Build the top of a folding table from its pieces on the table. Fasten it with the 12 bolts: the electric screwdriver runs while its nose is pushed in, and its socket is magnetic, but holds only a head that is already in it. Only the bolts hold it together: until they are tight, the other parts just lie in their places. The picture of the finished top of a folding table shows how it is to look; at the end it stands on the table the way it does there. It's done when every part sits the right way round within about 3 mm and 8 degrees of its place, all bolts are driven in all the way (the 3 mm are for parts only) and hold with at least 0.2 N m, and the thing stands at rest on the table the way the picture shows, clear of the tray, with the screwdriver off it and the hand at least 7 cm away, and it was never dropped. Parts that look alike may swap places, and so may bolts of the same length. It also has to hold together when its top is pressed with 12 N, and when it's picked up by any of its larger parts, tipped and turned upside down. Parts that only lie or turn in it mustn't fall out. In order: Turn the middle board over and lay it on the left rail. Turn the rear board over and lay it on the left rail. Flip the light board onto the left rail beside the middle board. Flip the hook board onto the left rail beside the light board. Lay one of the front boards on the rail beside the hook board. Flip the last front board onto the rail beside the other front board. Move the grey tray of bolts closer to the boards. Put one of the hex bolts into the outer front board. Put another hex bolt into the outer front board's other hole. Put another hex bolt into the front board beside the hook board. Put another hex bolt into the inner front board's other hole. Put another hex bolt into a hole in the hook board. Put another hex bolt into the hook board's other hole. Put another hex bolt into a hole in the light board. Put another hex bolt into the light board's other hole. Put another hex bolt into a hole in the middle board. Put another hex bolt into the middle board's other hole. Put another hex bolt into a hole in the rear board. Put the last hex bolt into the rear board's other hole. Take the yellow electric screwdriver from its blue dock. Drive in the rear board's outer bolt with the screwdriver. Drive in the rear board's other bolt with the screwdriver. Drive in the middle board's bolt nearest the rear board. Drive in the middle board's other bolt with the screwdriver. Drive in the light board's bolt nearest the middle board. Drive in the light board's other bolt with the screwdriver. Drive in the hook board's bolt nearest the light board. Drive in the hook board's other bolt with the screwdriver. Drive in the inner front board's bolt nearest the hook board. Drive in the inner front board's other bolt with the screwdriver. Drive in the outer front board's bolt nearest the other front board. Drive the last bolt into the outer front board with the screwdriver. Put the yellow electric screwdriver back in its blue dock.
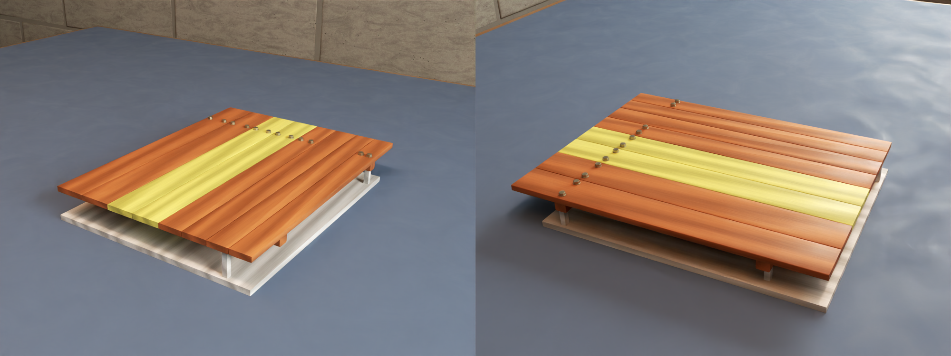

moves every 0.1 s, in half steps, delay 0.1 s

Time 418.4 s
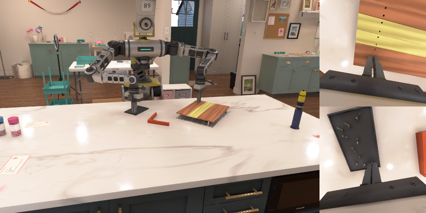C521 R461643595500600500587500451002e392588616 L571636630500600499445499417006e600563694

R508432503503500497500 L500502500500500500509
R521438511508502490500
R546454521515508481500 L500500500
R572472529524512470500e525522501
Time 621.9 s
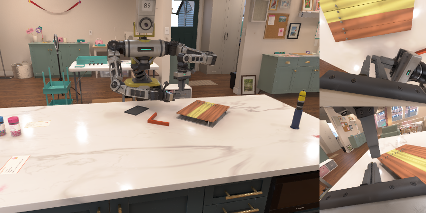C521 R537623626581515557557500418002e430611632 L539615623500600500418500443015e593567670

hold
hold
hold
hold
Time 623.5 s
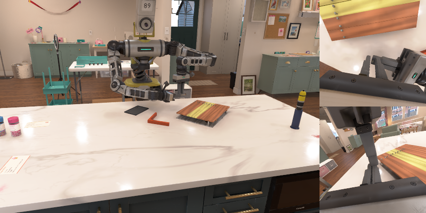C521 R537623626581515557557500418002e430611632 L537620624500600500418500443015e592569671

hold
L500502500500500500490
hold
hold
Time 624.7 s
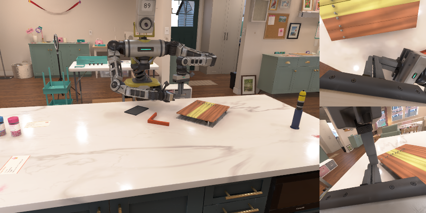C521 R537623626581515557557500418002e431611632 L537620624500600500418500443005e592569671

hold
hold
R500498500500500500514
R500498500500500500508
L499500501
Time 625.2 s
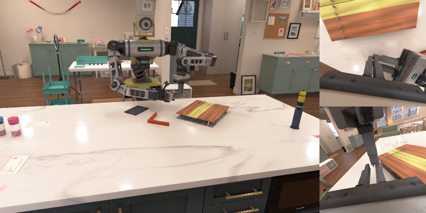C521 R537623626581515557558500418016e430611632 L538620624500600499418500443005e593569671

R492498497 L501496499
R481496490501500501500 L504490499500498500500
R464500487504502513500 L520486495500496500500
R450504489507504526500 L539488489500494500500
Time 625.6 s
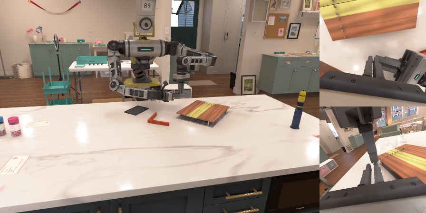C521 R534622624581516557557502418010e429611632 L538618624500600500418500442005e593569671

R437512495510510544500 L562498482500492500500
R428520503515514559500 L579508477500488500500
R420524510518520568500e423472475 L591516475500486500500
R417524513517526570500 L595518474499486499500
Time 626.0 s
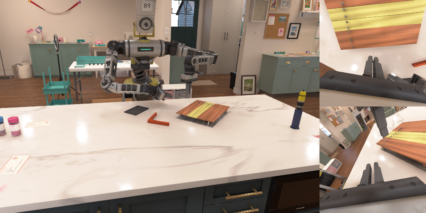C521 R518626625574544551541532414010e411607625 L555619619499600500424500435005e596566678

R416520511515532570500 L596516475499486499500
R415518510512538570500 L598516477500486500500
R413518508509542567500 L598516477500486500500
R413518508506546564500 L596516475500486497500
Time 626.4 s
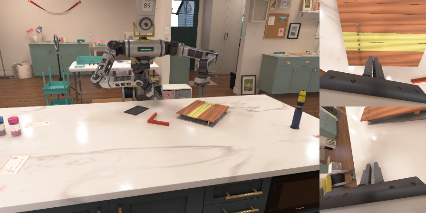C521 R499630627556573538495549413010e398598621 L576623614499600500431499428005e598565683

R413520508504548561500 L595516477500486497500
R413520508500552559500 L592518477499486499500
R413516508494556556500 L595518477499486499500
R413514505490556555500 L595518474499486499500
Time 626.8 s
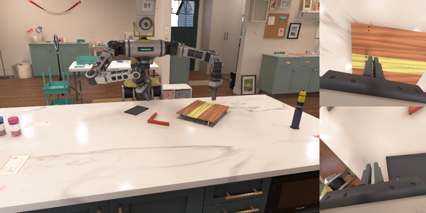C521 R482633628534591523449539423010e393594620 L594626609500600500438500422005e597566682

R416516505487556549500e493500504 L583520476500488500500
R422518506485554543500 L565522482500490500500
R437526505484544533500 L540520488
R457532501487530522500 L519514491
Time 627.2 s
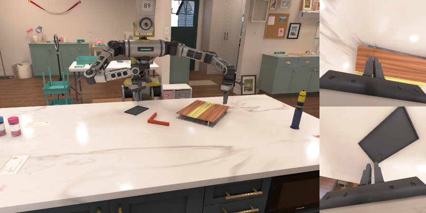C521 R465637630508600505415509449010e390593620 L610630605499600500445500417005e595568675

R479530500495516512500 L504508496
R493524498
L500500500
R501504499
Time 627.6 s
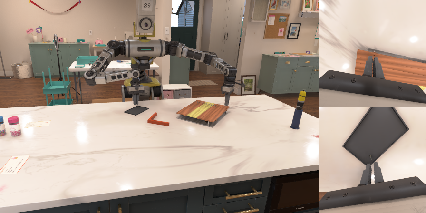C521 R461643629500600500409500458010e389595622 L612632604500600500445500417005e594568674

L500500500
hold
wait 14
R501500499500500500505
R505502493 L500502497
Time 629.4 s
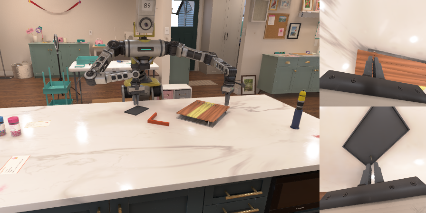C521 R461643629500600500409500458010e389595622 L612632604500600500445500417005e594568674

R508502485500500500497 L499504496
R513504475 L497504494
R517506471 L496504496
R513506478 L497504497
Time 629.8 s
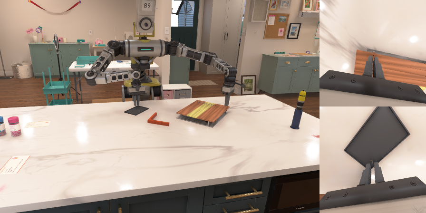C521 R463643626500600500409500458012e391595621 L612633604500600500445500417005e594569673

R506508486 L500504500
R502510493 L500504500
R499512499 L500506500
R499512501 L500506500
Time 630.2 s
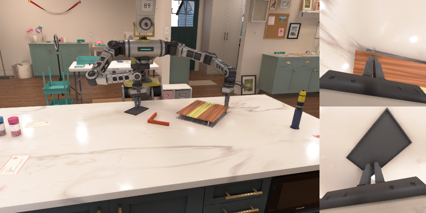C521 R465645623500600501409500458012e392595621 L611634603500600500445500417005e593569672

R500508500 L501506501
R500504500 L500506500
L500508500
L500510500
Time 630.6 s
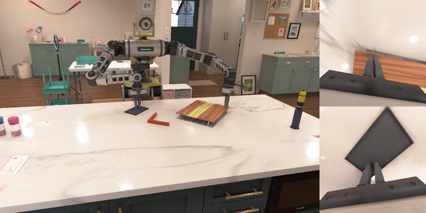C521 R464647623500600500409500458012e392595621 L611634603500600500445500417005e593569672

R500502500500500500497
hold
hold
R500502500500500500495
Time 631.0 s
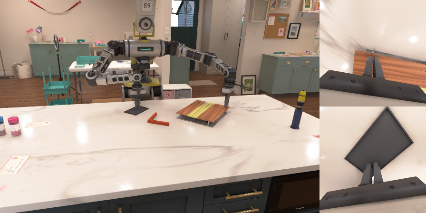C521 R464647623500600500409500458007e392595621 L611634603500600500445500417005e593569672

hold
hold
R501498501
R501494501
R501494499
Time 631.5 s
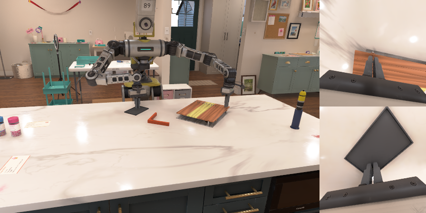C521 R464646623500600500409500458006e392595621 L611634603500600500445500417005e593569672

R503496495
R513500478
R520500466
R515500475
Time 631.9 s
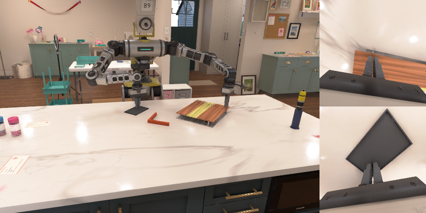C521 R465646621500600500409500458006e393595620 L611634603500600500445500417005e593569672

R505502490
R500504497
R499506499500500500515
R500506500500500500503
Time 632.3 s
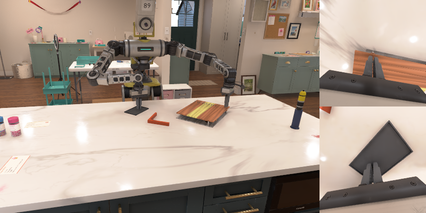C521 R467646618501600500409500458006e395595619 L611634603500600500445500417005e593569672

R500502503
R497500511
R492500518
R492500521
